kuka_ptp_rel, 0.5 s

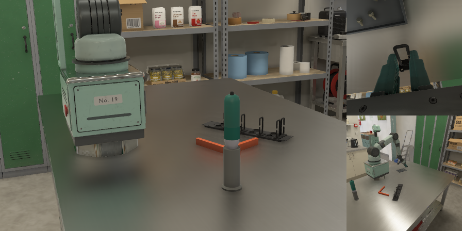R joints -86 58 0 109 28 -22 -18, 75 518 45, 21 50 -84, -95 29 -6, 21. Camera -204 -1332 449, 29 92 -26, 95 -31 -3

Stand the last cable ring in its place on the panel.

PTP_REL {A1 -6.81, A2 -4.37, A3 -15.14, A4 7.59, A5 -0.20, A6 15.32, A7 -9.24}
GRIP(0.0)
